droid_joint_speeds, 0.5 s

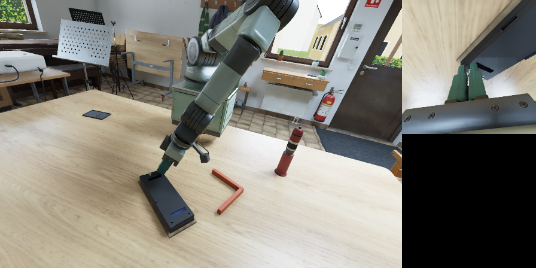R joints -49 61 -35 120 26 13 78, 391 9 50, 9 -41 -91, 97 25 -1, 8. Camera 804 250 458, -84 -25 -49, -35 93 12

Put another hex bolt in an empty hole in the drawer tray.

[0.00, 0.01, 0.01, 0.00, 0.00, 0.00, 0.00, 1.00]
